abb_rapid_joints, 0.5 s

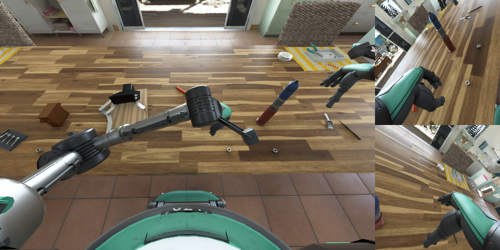R joints 70 98 -64 108 -112 58 -137, 472 -512 192, 0 -1 -100, 91 -42 0, 96, tips 15 -12 123, 21 106 124, 4 106 125, -13 107 122, -28 104 102. L joints 54 15 -67 122 28 -91 43, 364 -107 131, 0 0 -100, -77 64 0, 26, tips 15 -26 124, 24 -67 126, 7 -67 126, -10 -40 66, -22 -39 59. Torso joints 230. Base. Head -1 49. Camera 137 -1 507, 54 -1 -84, -1 -100 0
T_ROB_R: MoveAbsJ [70.0,98.3,-64.3,108.4,-111.7,57.9,-136.5], vmax, fine, tool0;
T_ROB_R: g_MoveTo 96.0;
T_ROB_R: Set_thumb [15.0,-12.0,123.1];
T_ROB_R: Set_index [21.1,105.7,124.2];
T_ROB_R: Set_middle [4.0,106.2,125.3];
T_ROB_R: Set_ring [-12.5,106.7,121.6];
T_ROB_R: Set_little [-28.2,104.4,102.2];
T_ROB_L: MoveAbsJ [53.7,15.2,-66.9,122.2,27.9,-90.9,42.9], vmax, fine, tool0;
T_ROB_L: g_MoveTo 26.5;
T_ROB_L: Set_thumb [15.0,-25.8,124.4];
T_ROB_L: Set_index [23.7,-67.3,125.7];
T_ROB_L: Set_middle [6.7,-67.3,125.8];
T_ROB_L: Set_ring [-9.7,-40.0,65.9];
T_ROB_L: Set_little [-21.7,-39.1,59.4];
Set_torso [229.6];
Set_base [0.0,0.0,0.0];
Set_head [-0.7,48.9];

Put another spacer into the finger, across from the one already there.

T_ROB_L: MoveAbsJ [49.1,5.1,-77.8,110.0,16.1,-84.6,48.0], vmax, fine, tool0;
T_ROB_L: g_MoveTo 29.8;
T_ROB_L: Set_thumb [14.9,-24.5,124.4];
T_ROB_L: Set_index [23.7,-69.6,125.7];
T_ROB_L: Set_middle [6.7,-68.8,125.8];
T_ROB_L: Set_little [-20.8,-39.5,59.8];
Set_base [0.0,-0.2,0.0];
